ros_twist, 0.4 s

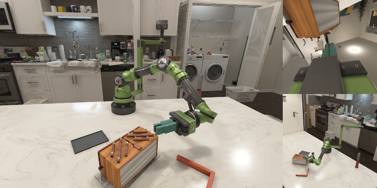R 428 -247 149, -49 -87 -6, 87 -49 1, 6. Camera 634 -599 417, -59 74 -33, 78 62 0

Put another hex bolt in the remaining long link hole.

twist: {linear: {x: -0.029, y: 0.018, z: -0.009}, angular: {x: 0.00, y: 0.00, z: 0.00}}
gripper: {position: 0.000}
